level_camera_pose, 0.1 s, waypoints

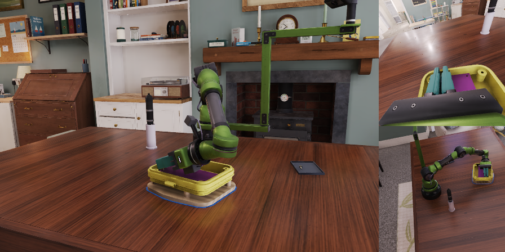R -83 275 828, -75 37 55, 59 0 81, 8. Camera 343, 0 20 98, 100 2 0
R479569457425537555559500581008

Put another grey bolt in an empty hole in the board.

R479568457425538554559502581005
